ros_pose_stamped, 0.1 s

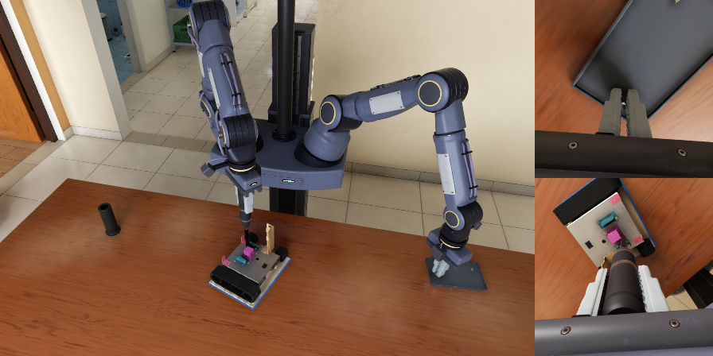R 435 -5 232, 0 1 -100, -71 -71 0, 32. L 355 538 18, 0 0 -100, 78 63 -1, 6. Base. Camera 1143 244 915, -76 -20 -62, -24 97 -1
right_pose: {position: {x: 0.4351, y: -0.0053, z: 0.2319}, orientation: {x: -0.924, y: 0.382, z: 0.001, w: 0.002}}
right_gripper: {position: 0.0316}
left_pose: {position: {x: 0.3555, y: 0.5375, z: 0.0175}, orientation: {x: -0.431, y: -0.902, z: 0.002, w: 0.002}}
left_gripper: {position: 0.0059}
base: {forward: 0.0000, left: 0.0000, turn_left: 0.000}

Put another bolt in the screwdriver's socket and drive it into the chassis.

right_pose: {position: {x: 0.4351, y: -0.0054, z: 0.2273}, orientation: {x: -0.924, y: 0.382, z: 0.002, w: 0.003}}
right_gripper: {position: 0.0000}
left_pose: {position: {x: 0.3552, y: 0.5373, z: 0.0255}, orientation: {x: -0.431, y: -0.902, z: 0.002, w: 0.001}}
left_gripper: {position: 0.0004}
